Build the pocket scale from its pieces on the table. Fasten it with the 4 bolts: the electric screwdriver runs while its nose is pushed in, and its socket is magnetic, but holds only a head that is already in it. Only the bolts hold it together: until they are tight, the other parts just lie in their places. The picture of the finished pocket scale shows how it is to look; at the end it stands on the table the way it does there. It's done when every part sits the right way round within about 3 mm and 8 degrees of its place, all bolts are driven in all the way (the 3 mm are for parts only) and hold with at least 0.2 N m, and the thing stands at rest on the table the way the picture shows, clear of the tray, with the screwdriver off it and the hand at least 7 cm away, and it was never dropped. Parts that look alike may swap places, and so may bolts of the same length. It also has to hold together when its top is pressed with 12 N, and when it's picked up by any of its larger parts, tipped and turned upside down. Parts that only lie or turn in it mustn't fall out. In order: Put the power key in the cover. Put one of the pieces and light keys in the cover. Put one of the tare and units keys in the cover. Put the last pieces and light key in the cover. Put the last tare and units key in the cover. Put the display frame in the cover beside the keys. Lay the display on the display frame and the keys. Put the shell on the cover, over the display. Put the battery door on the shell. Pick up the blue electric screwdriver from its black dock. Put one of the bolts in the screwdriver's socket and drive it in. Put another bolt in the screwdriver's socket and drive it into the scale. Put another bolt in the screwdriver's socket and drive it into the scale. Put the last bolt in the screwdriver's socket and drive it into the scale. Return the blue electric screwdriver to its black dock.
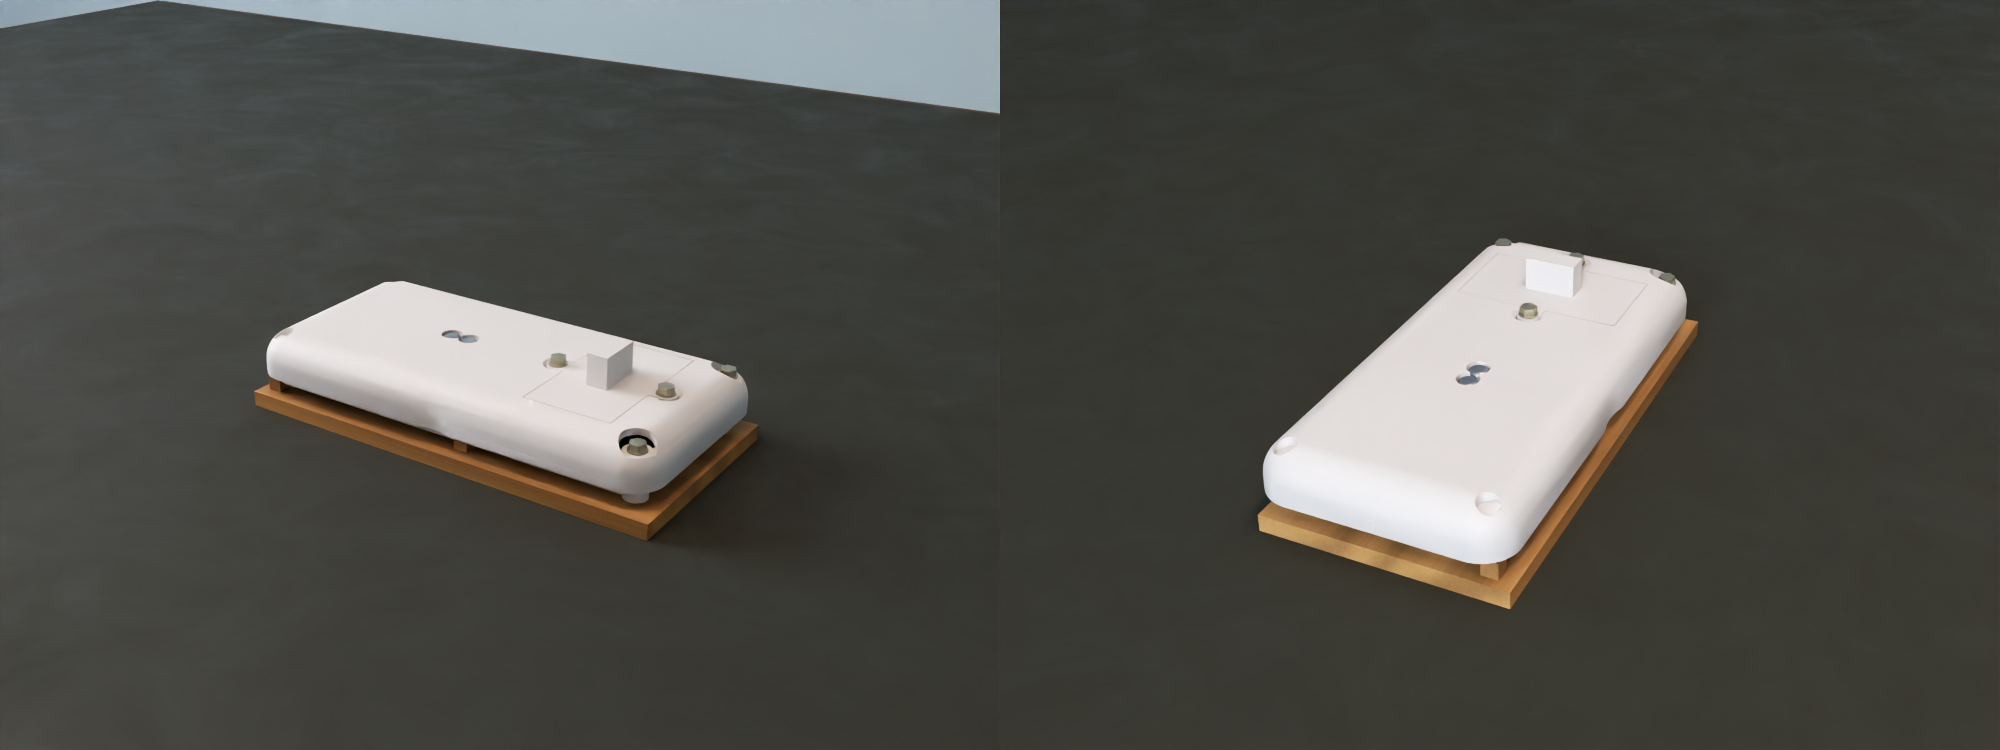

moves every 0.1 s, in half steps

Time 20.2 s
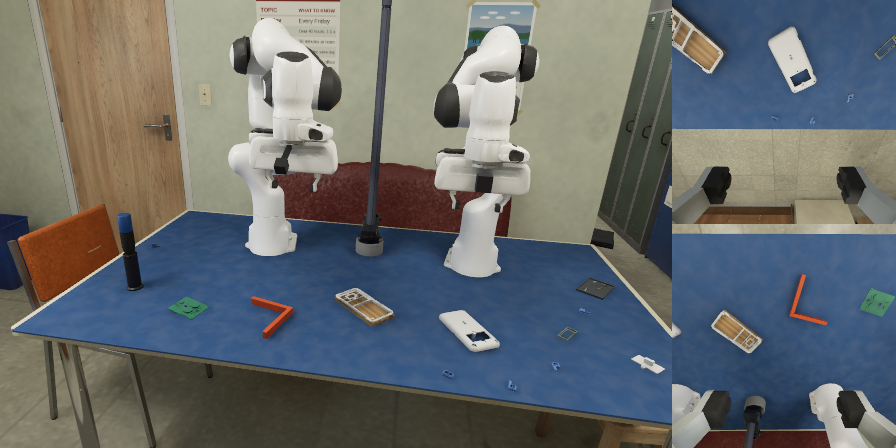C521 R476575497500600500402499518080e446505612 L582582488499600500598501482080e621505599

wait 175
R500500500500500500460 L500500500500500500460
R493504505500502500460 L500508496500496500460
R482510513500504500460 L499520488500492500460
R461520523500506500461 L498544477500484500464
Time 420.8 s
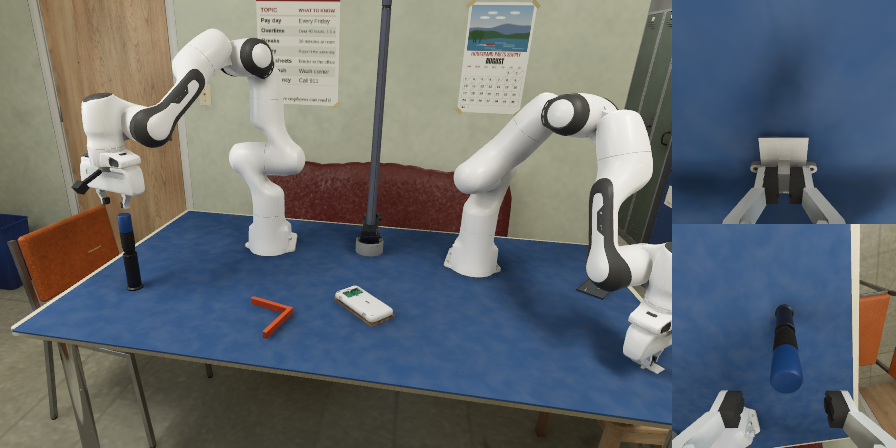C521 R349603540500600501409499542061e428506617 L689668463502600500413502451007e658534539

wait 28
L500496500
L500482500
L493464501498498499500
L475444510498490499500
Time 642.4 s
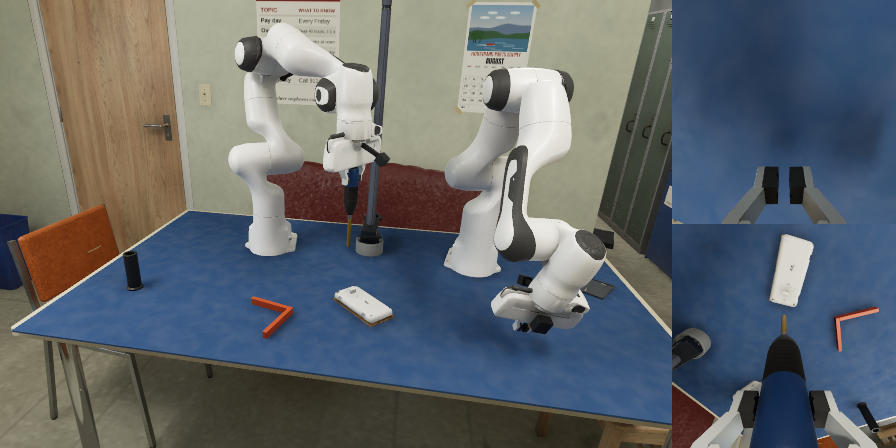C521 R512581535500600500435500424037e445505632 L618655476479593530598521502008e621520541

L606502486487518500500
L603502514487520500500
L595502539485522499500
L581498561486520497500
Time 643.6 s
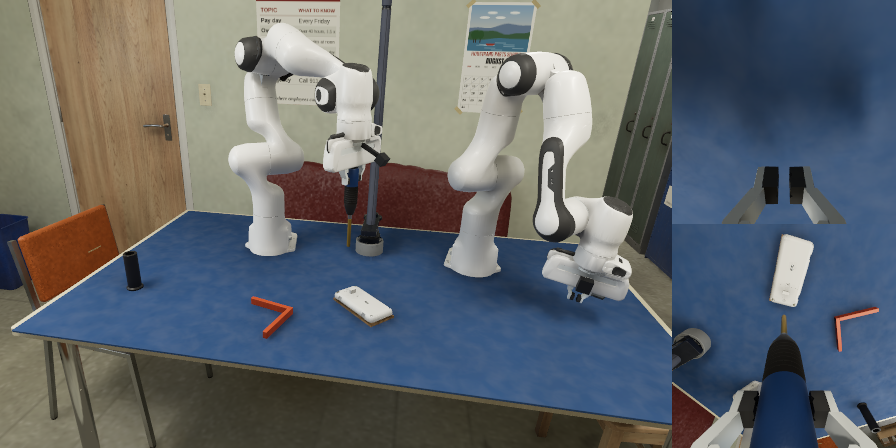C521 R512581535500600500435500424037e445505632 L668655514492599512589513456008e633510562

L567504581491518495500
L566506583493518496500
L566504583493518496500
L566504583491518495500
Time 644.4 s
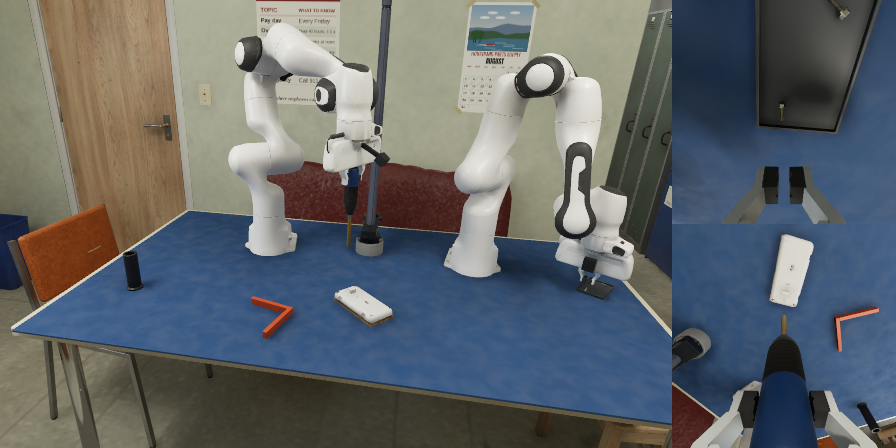C521 R512581535500600500435500424037e445505632 L695660547499600501573501432008e645511569

L526542533497508496500
L512536515
L503526504
hold
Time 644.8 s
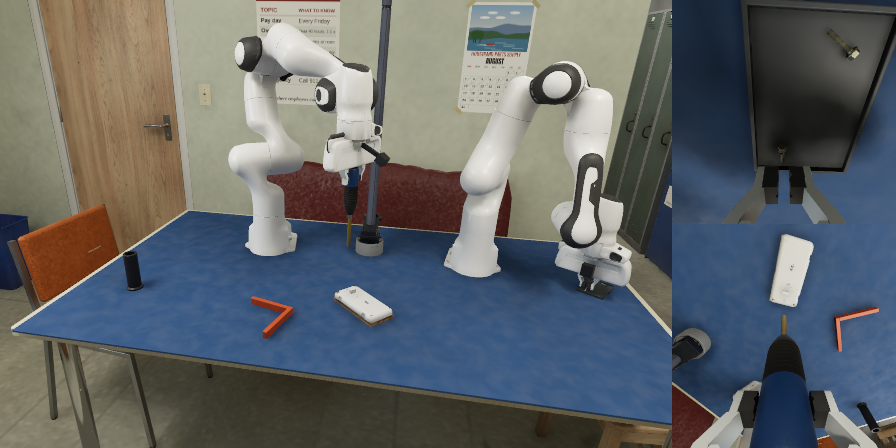C521 R512581535500600500435500424037e445505632 L697666550500600500572500430008e654516566

L500504500
hold
hold
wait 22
L500502500500500500503
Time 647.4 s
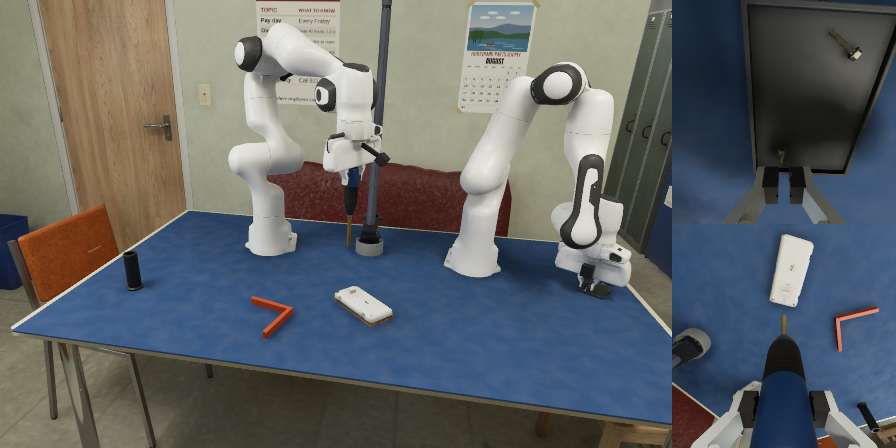C521 R512581535500600500435500424037e445505632 L698666550500600500572500430008e655516566

L500504500500502500503
L499506502500502500503
L499506502500500500497
L500506500500500500500
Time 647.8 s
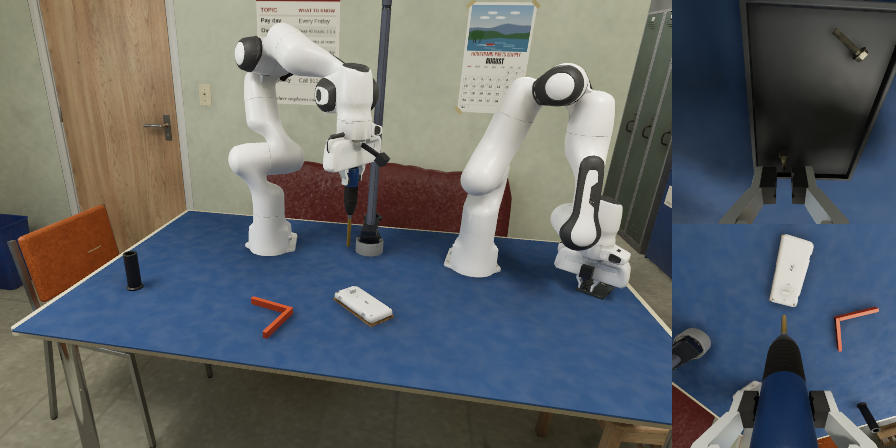C521 R512581535500600500435500424037e445505632 L697668550500600500571500430011e656517565

hold
L504500502
L505500507
L507500508
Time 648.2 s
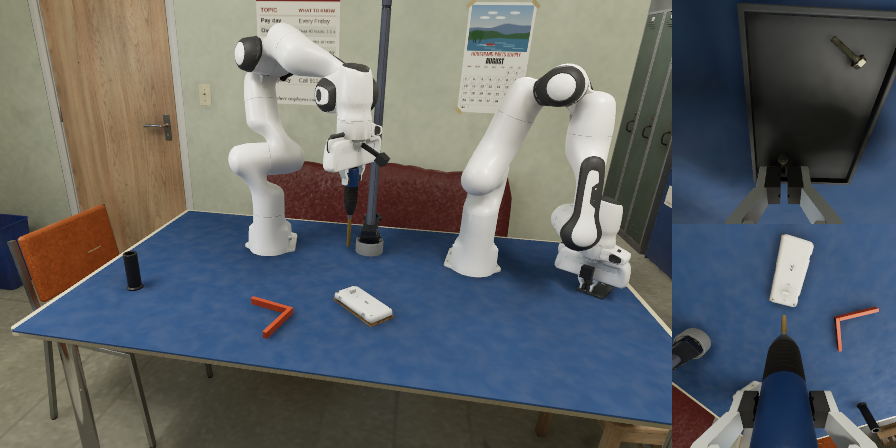C521 R512581535500600500435500424037e445505632 L698668551500600500571500430005e657517566

L507500508
L506500505
hold
hold
L499498497
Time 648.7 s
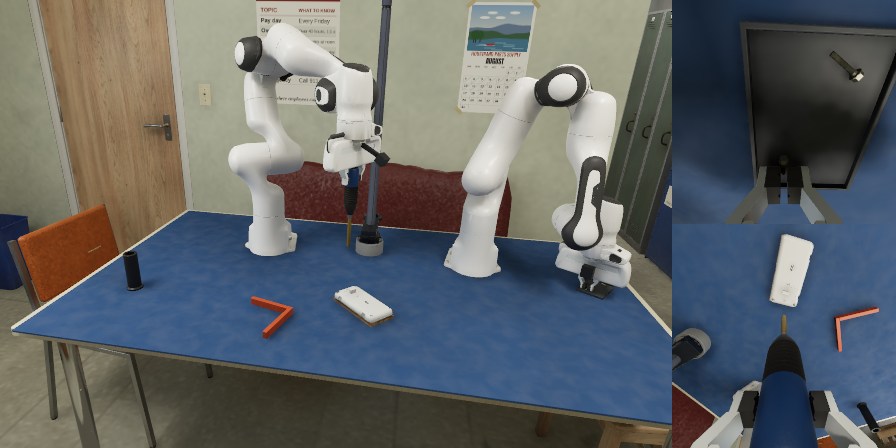C521 R512581535500600500435500424037e445505632 L699668552500600500571500430005e658517566

L497496496500500500504
L498494499
L500494500
L500496500
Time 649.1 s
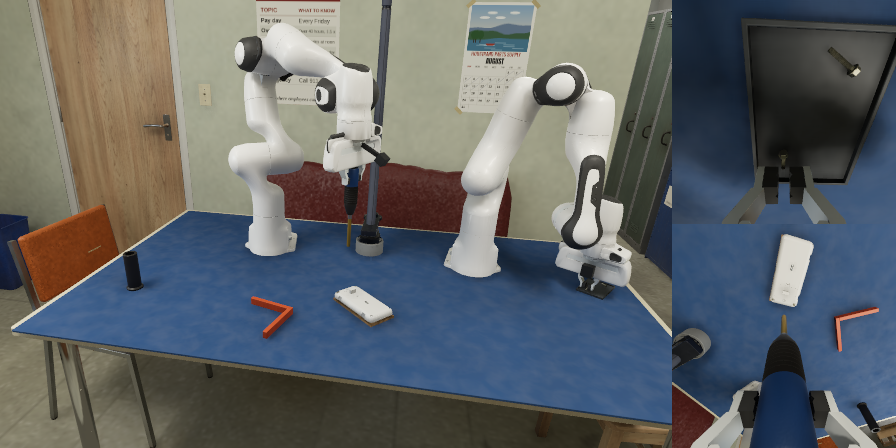C521 R512581535500600500435500424037e445505632 L699667552500600500571500430008e656517566

hold
hold
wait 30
L500502500500504500500
L499504502500508500500
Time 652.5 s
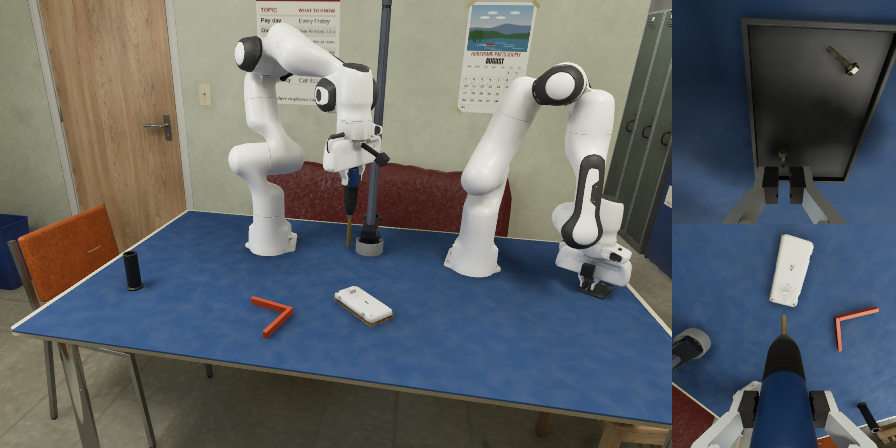C521 R512581535500600500435500424037e445505632 L699667552500600500570500429008e656516566

L499508502
L498508499500504500500
L499506497
L501504498500502500500
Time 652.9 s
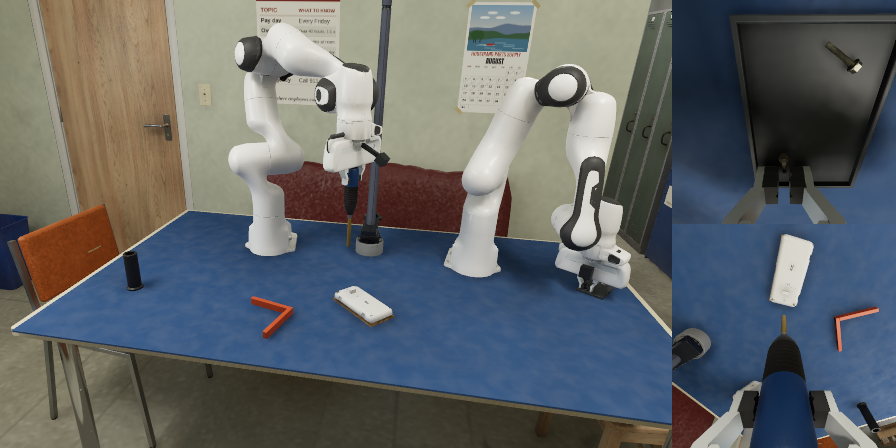C521 R512581535500600500435500424037e445505632 L698668552500600500568500427008e658517566

hold
L500502500
hold
L499502502
hold
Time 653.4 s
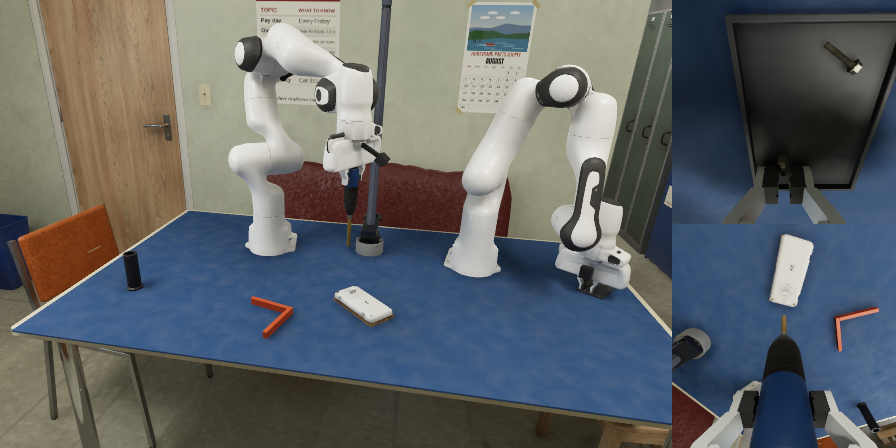C521 R512581535500600500435500424037e445505632 L699669552500600500568500426008e658518566

hold
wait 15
L500500500500500500503
L500500500500500500503
L502500501500500500503
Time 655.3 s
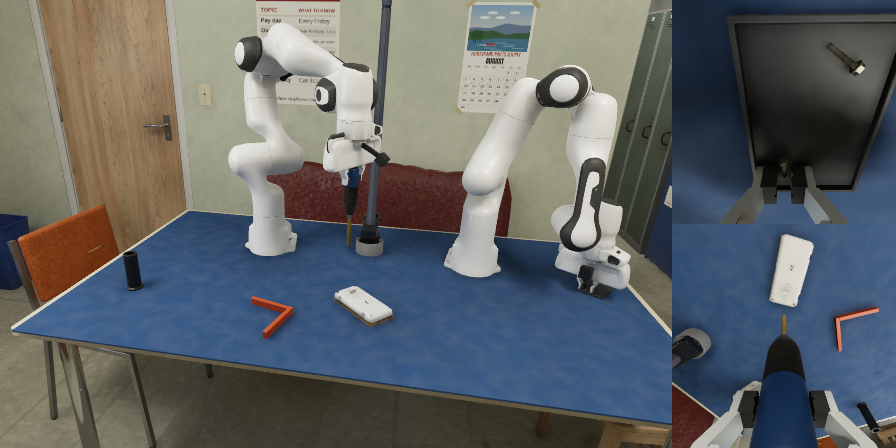C521 R512581535500600500435500424037e445505632 L699669552500600500568500426011e659518566

L504500502500500500497
L503500504
L503500504
L504498502
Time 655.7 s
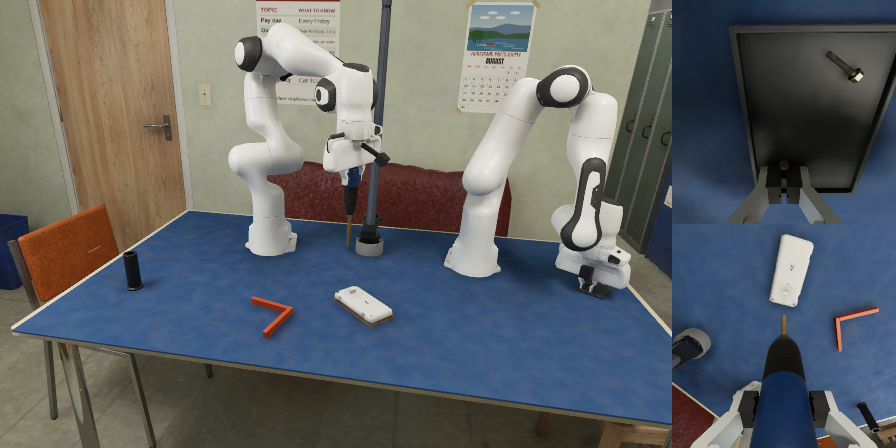C521 R512581535500600500435500424037e445505632 L699669552500600500568500426004e659518566

hold
L500500500
hold
L500500500500500500497
hold
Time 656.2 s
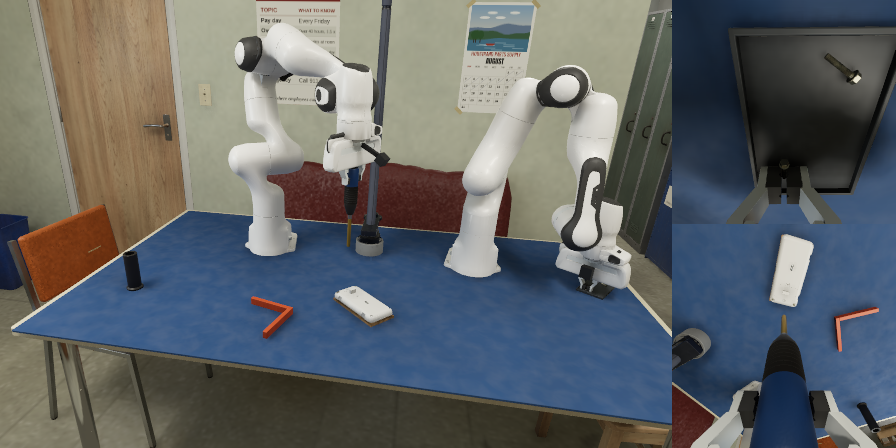C521 R512581535500600500435500424037e445505632 L699669552500600500568500426004e659518566

hold
hold
hold
hold
L500500500500500500507
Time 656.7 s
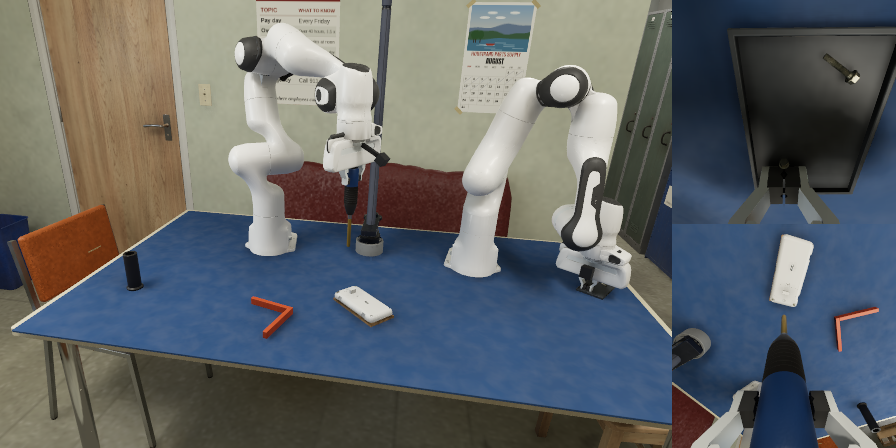C521 R512581535500600500435500424037e445505632 L699669552500600500568500426002e659518566

hold
hold
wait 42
L500500500500500500504
L500488500
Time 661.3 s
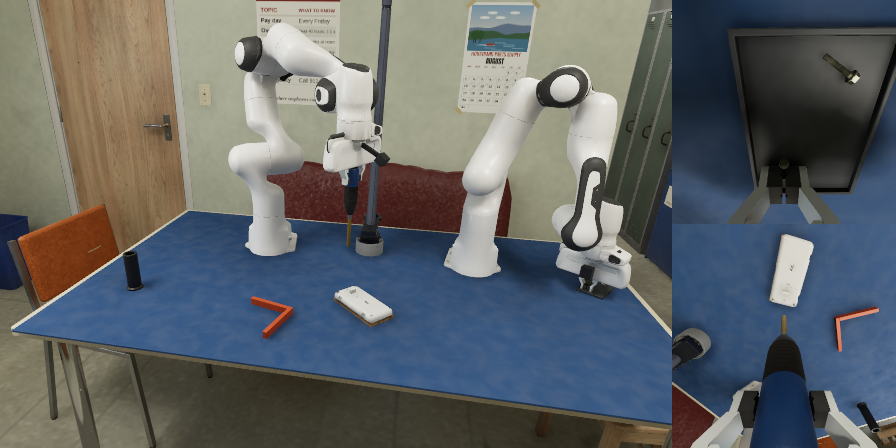C521 R512581535500600500435500424037e445505632 L699669552500600500568500426002e659518566

L498472499
L492448494501494503500
L480432486504488509500
L466422469507480513500
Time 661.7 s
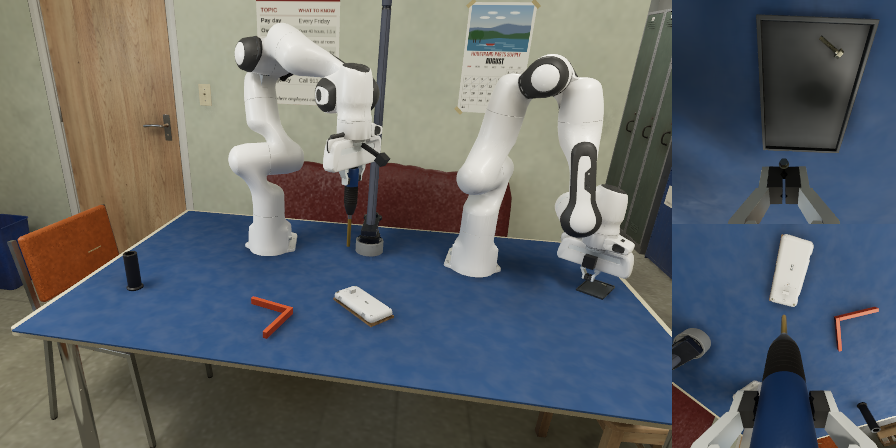C521 R512581535500600500435500424037e445505632 L697657550497600502572504431002e647511570

L454424459512474517500
L439438449516472517500
L430458440516472517500
L422478433517474515500
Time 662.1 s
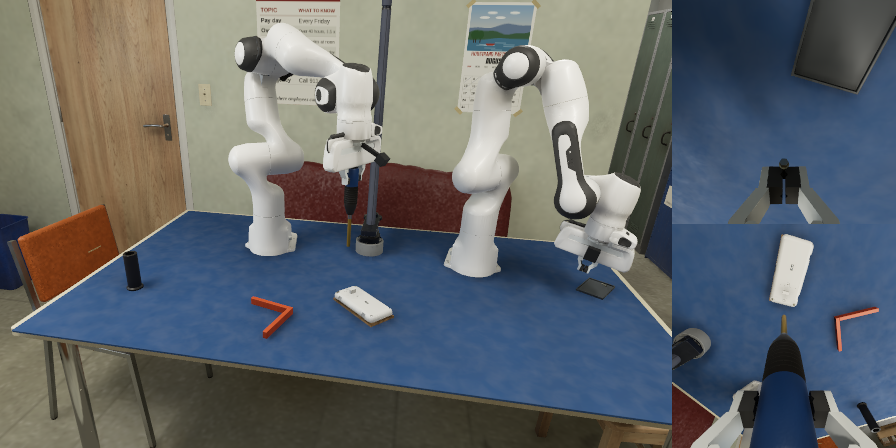C521 R512581535500600500435500424037e445505632 L683646539484598510584519448002e634506581

L417490433517476515500
L415496433519476516500
L419498430519476516500
L422500429517476515500
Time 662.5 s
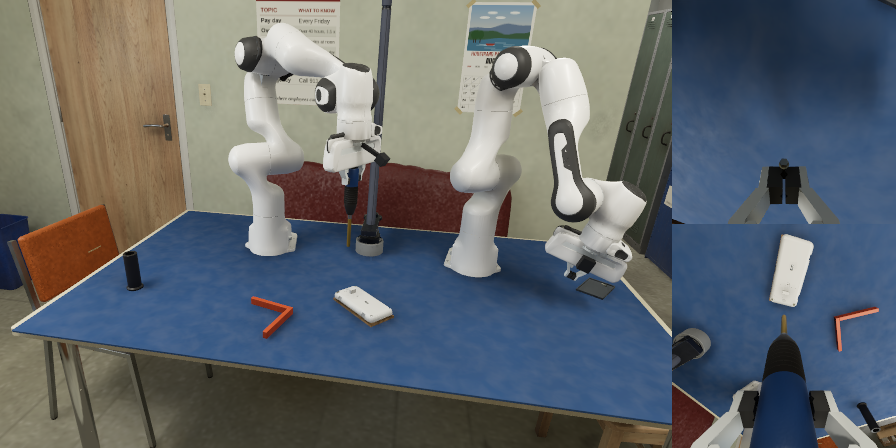C521 R512581535500600500435500424037e445505632 L666645525472594520589533468002e631506576

L421500431518474513500
L418500432518474513500
L414498430517476515500
L415498428517476515500
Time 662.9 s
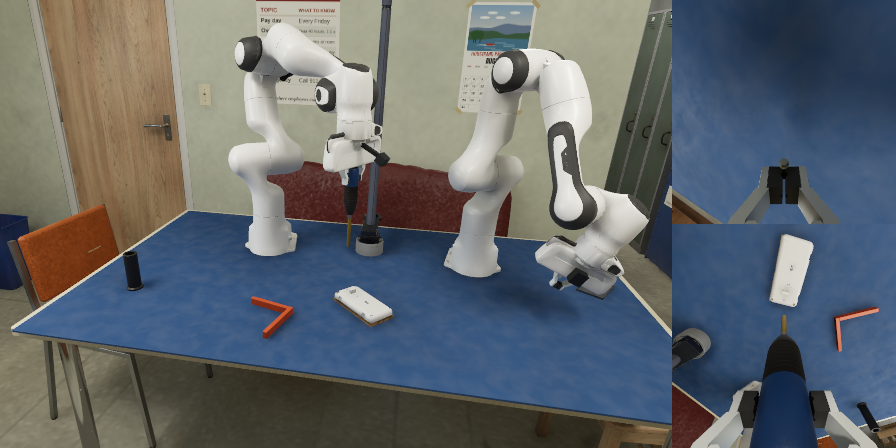C521 R512581535500600500435500424037e445505632 L649645511459588526589544489002e631508567

L416498426518474513500
L414500430518474513500
L412500435518474513500
L405498448520474514500
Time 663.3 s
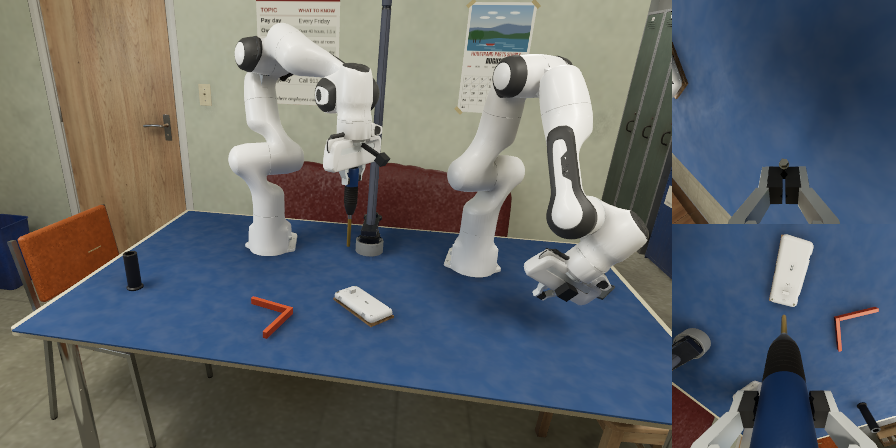C521 R512581535500600500435500424037e445505632 L631645497447580529585551513002e630512557

L398494462522474514500
L393494486525476513500
L393494508527478514500
L394494527528480512500
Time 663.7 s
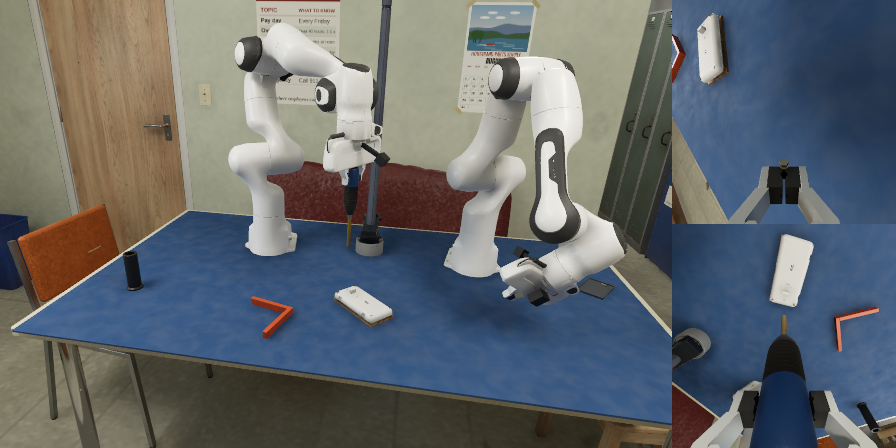C521 R512581535500600500435500424037e445505632 L609643496436569533576553537002e627513553

L397490535528482512500
L396490537528482512500
L398492538529482510500
L400492539529484510500
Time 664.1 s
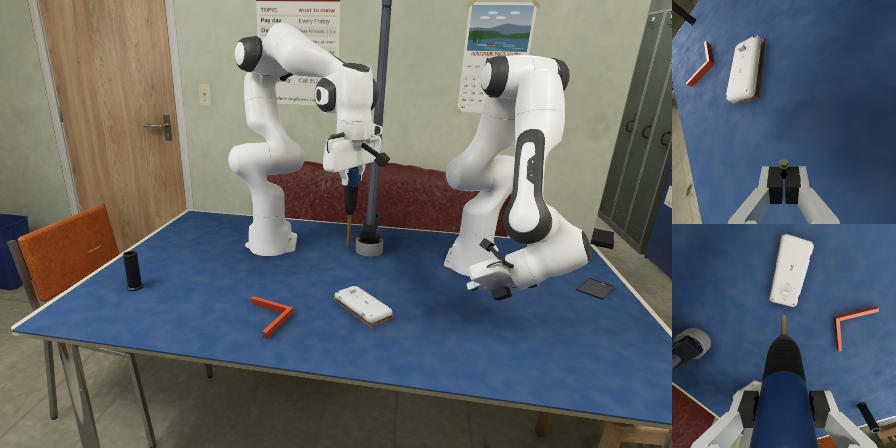C521 R512581535500600500435500424037e445505632 L588641504427558537567548557002e623513553

L401490540527484509500
L401490542529484510500
L397490540529486510500e485502495
L398492538529488508500
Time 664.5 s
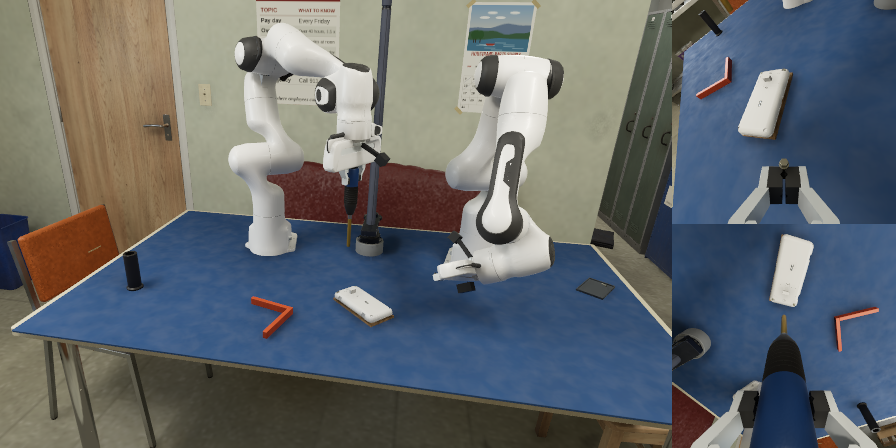C521 R512581535500600500435500424037e445505632 L566639513420545539557539572002e619513553

L399492536531490509500
L401492537532490507500
L401490537532490507500
L401490537531490509500
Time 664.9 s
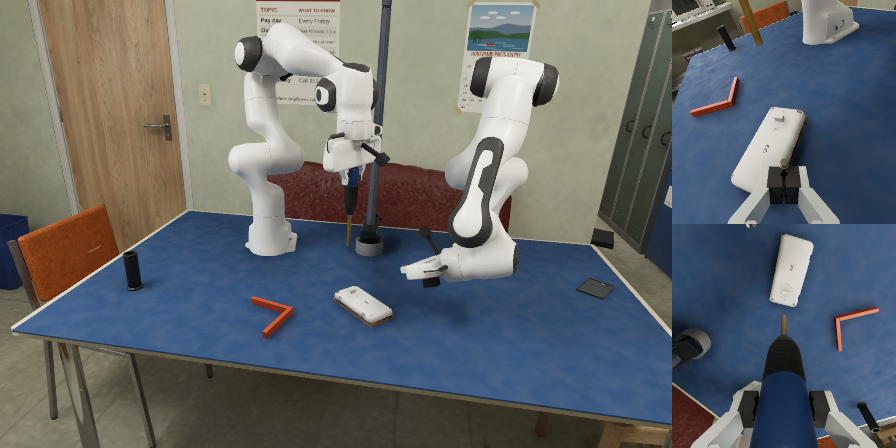C521 R512581535500600500435500424037e445505632 L546637521415532543550523583002e614515550

L401492537531490509500
L402490538532492507500
L404488539530492506500
L416490534524492505500
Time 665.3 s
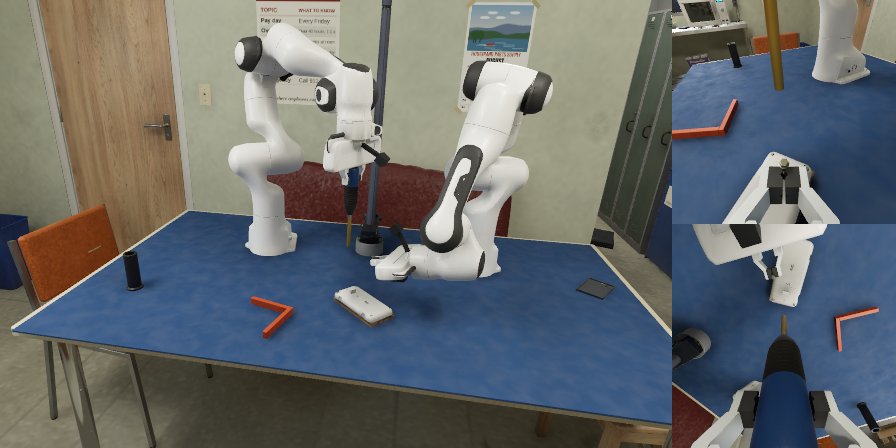C521 R512581535500600500435500424037e445505632 L526635529412518543545506589002e609518545

L429494529518494505500
L444500523512496504500
L452504520
L463506515502498501500
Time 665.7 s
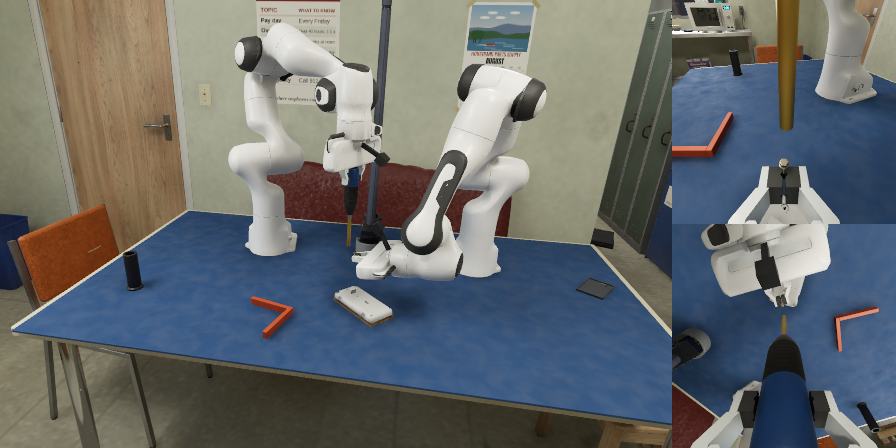C521 R512581535500600500435500424037e445505632 L514635534410513542543500590002e605521542

L473504513
L487502507
L495500502
hold
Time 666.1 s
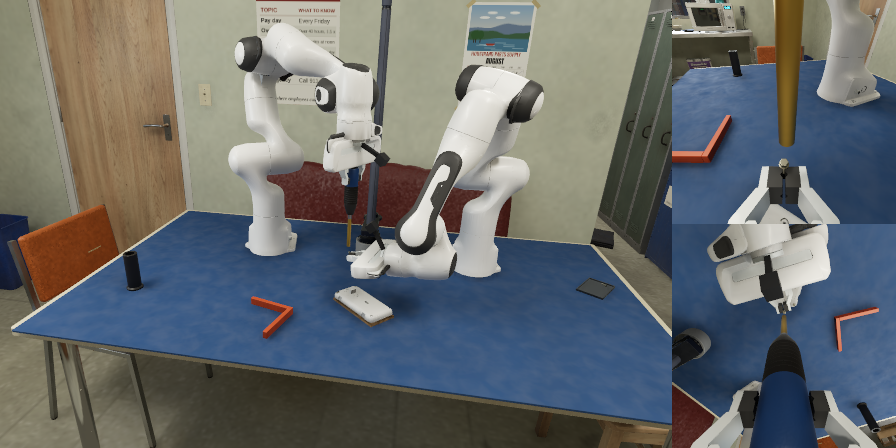C521 R512581535500600500435500424037e445505632 L512635535410513542542500591002e603522542

L500500500
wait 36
R501504498
R504510497
R504514497
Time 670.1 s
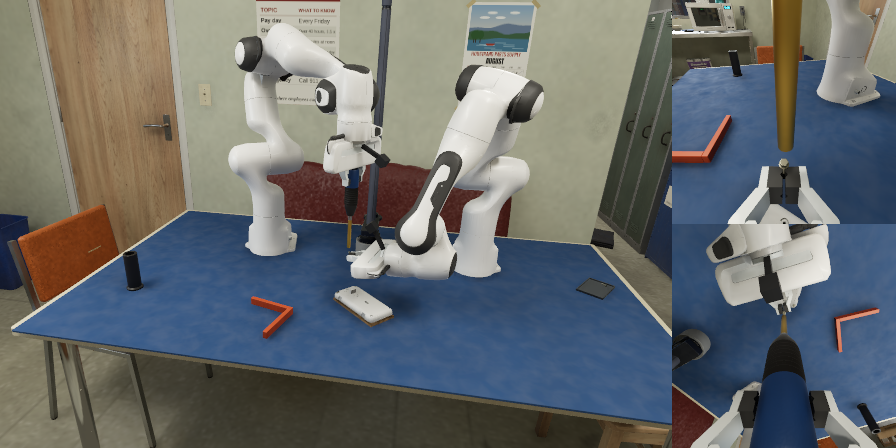C521 R512582534500600500435500424037e445505632 L512635535410513542542500591002e603522542

R504512497
R502510496 L500498500
R501508498
R500506500
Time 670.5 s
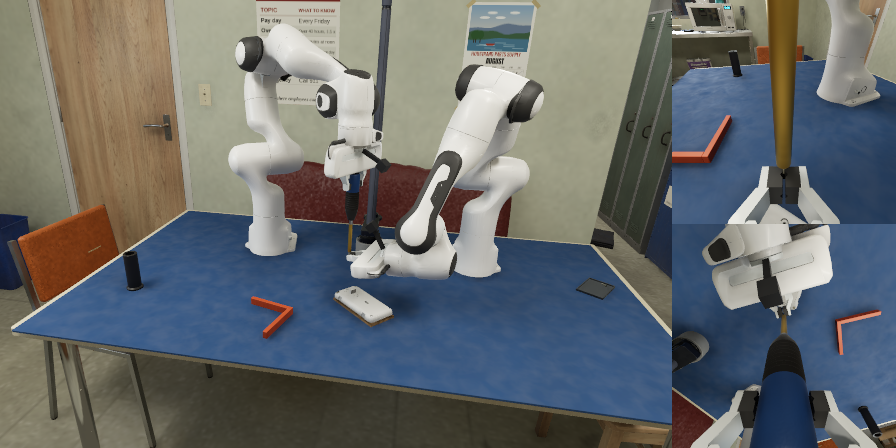C521 R513585534500600500435500424037e446505630 L512635535410513542542500591002e603522542

R500504500
R500504500
hold
hold
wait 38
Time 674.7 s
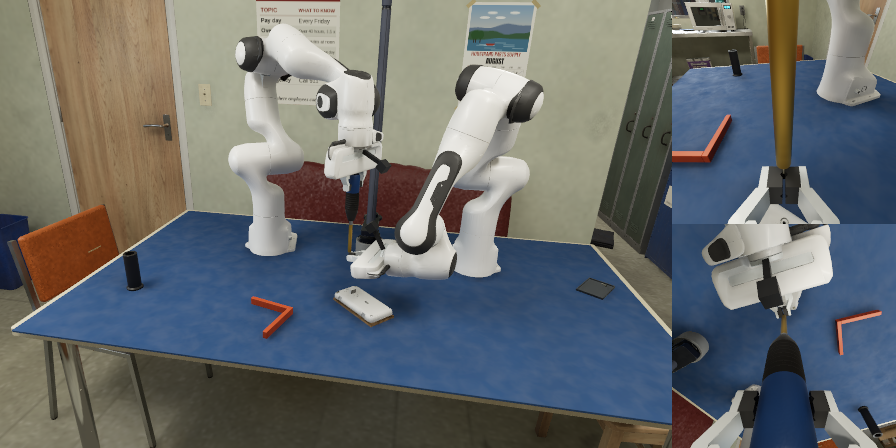C521 R513585534500600500435500424037e446505630 L512635535410513542542500591002e603522542

R500504500500486500500
R500504500500458500500
R499504502500434500500
R499504502500424500500
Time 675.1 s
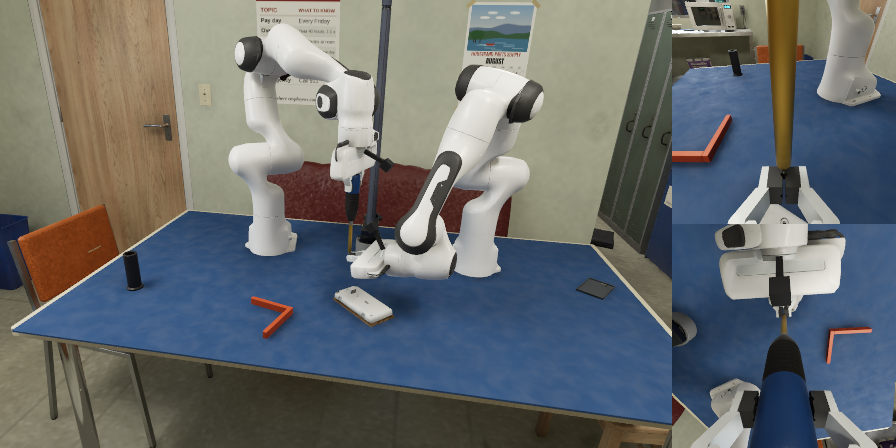C521 R513585534500600500458500409037e445505629 L512635535410514542542500591002e603522542

R499504502500452500500
R500504500500512500500
R498502499498558499500
R498502499498574499500
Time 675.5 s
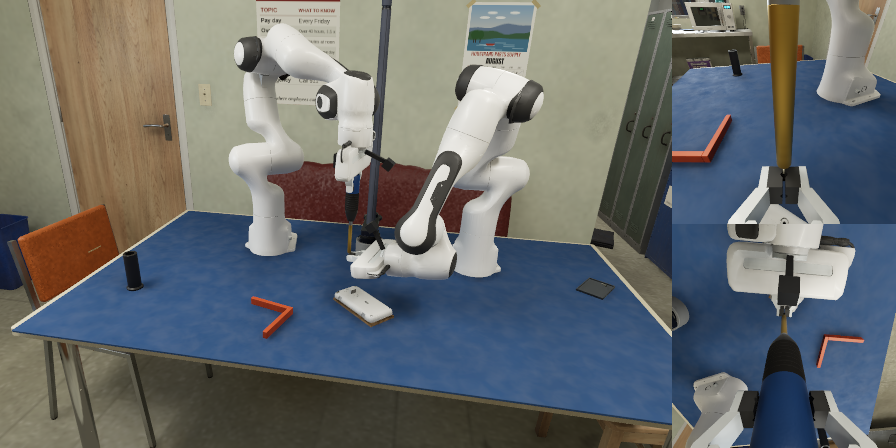C521 R513586534500600500459500409037e445505629 L512635535410513542542500591002e603522542

R500502500500574500500
R501502498500574500500
R500502500500574500500
R498500499500574500500
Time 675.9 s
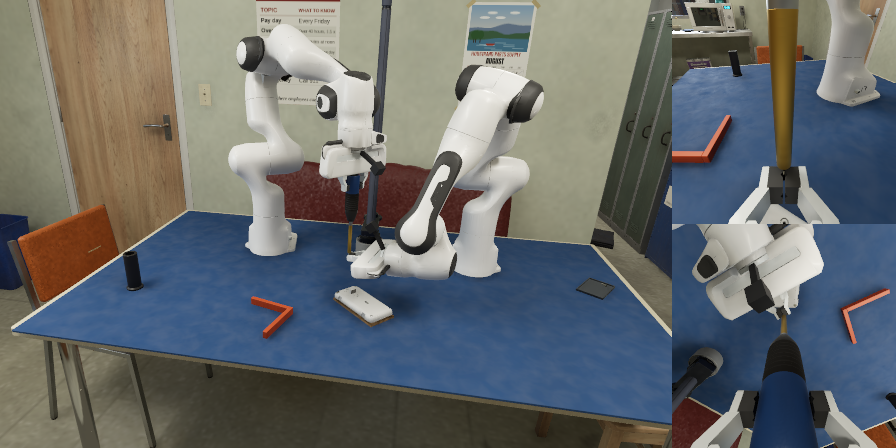C521 R512586534500600500417500445037e447505631 L512635535410513542542500591002e603522542

R500500500500546500500
R500502500500488500500
R502502501498442499500
R500502500500426500500
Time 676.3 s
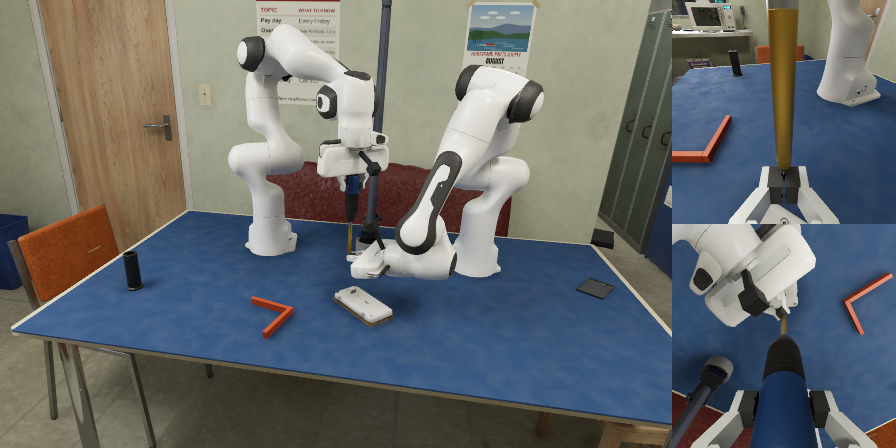C521 R512586534500600500417500445037e447505631 L512635535410513542542500591002e603522542

R500500500500440500500
R500502500500468500500
hold
hold
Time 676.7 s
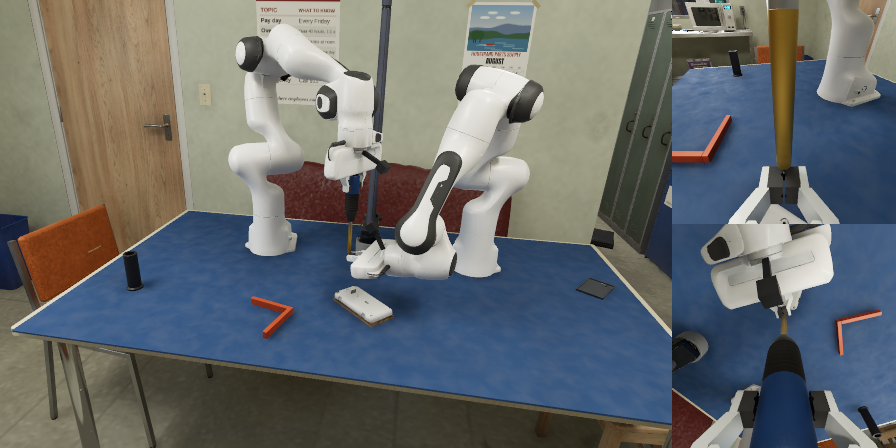C521 R513586534500600500436500423037e446505630 L512635535410513542542500591002e603522542

hold
hold
hold
hold
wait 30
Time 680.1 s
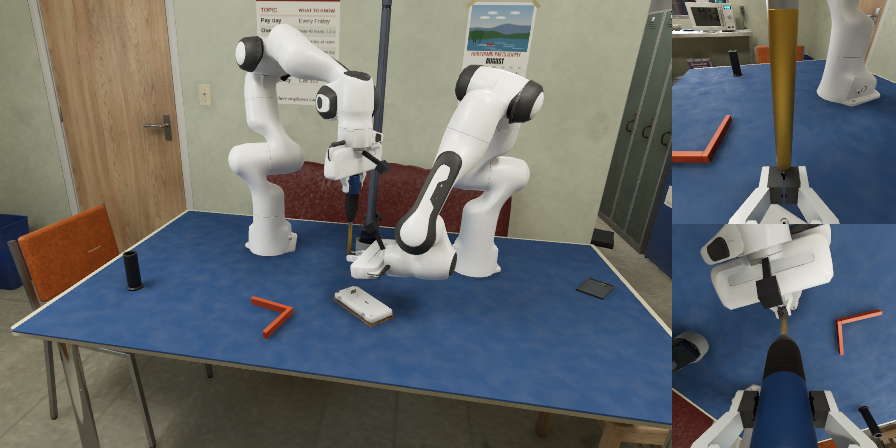C521 R513586534500600500435500424037e446505630 L512635535410513542542500591002e603522542

L500500500500500500515
hold
R500500500
hold
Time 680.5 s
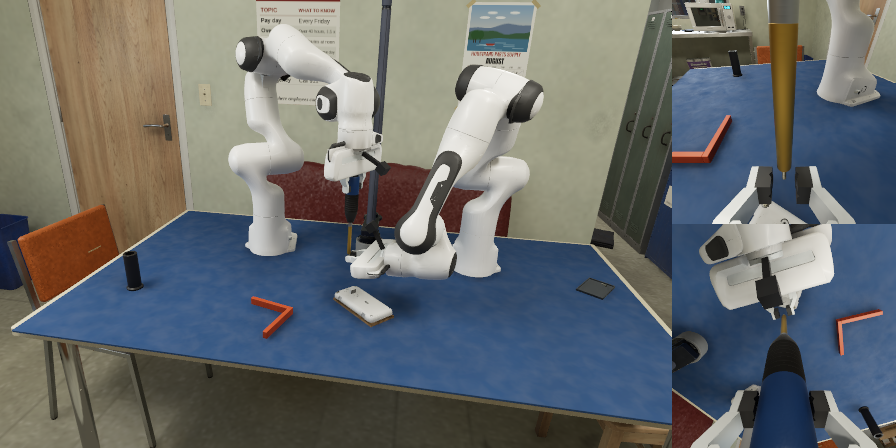C521 R512586534499600500435500424037e446505630 L512635535410513542542500591017e603522542

hold
hold
hold
hold
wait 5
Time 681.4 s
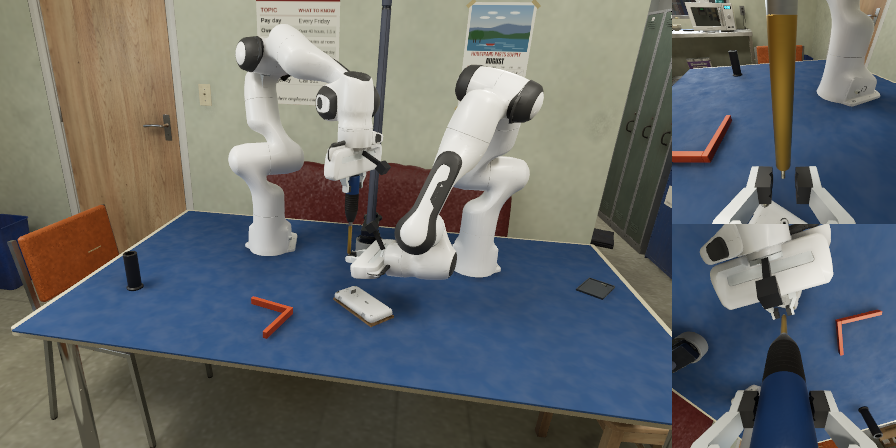C521 R513586534500600500435500424037e446505630 L512635535410513542542500591017e603522542

hold
hold
hold
hold
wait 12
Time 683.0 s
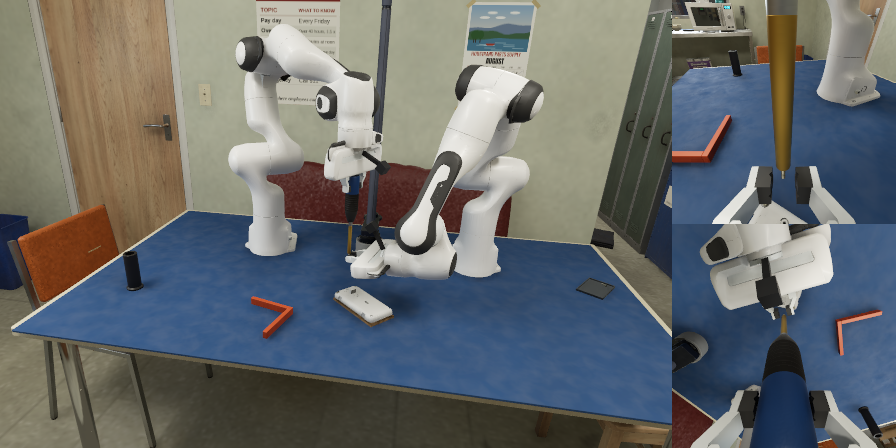C521 R513586534500600500435500424037e446505630 L512635535410513542542500591017e603522542

hold
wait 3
L509498496
L521496490
R500508500 L537498480499500497500
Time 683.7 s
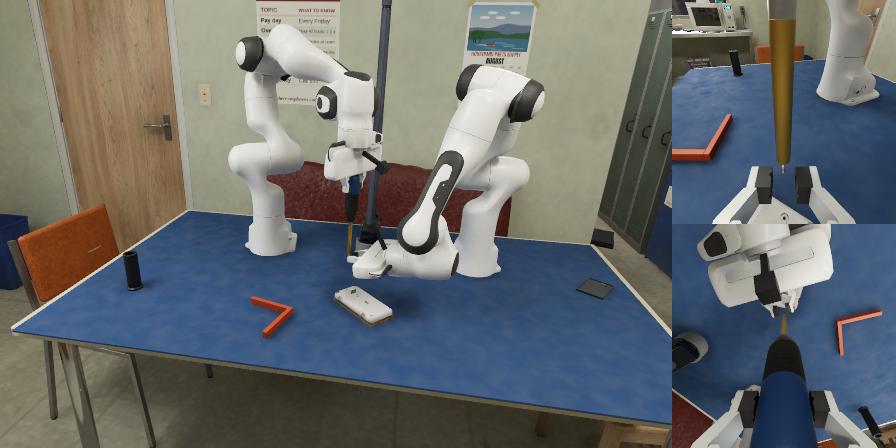C521 R513586534500600500435500424037e446505630 L514635534410513542542500591017e604521542

R499520502 L546500476496502494500
R498540504 L543516468489506481500
R498556504498500499500 L530534463481510466491
R498562504 L517548462474512453500
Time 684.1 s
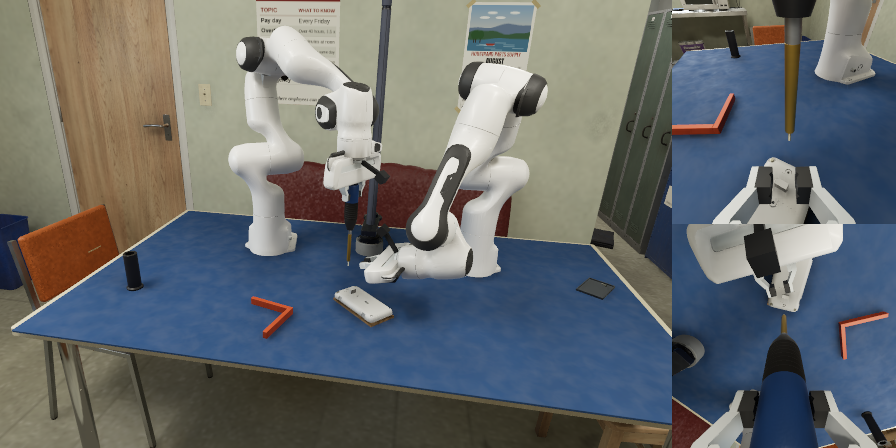C521 R512594534500600500435500424037e447505628 L522638527414528544546501589017e605519545

R499554502 L510554462472512450500
R499544502 L508554462470510449500
R500538500 L509554460472510450500
R500528500 L506550465474510458500
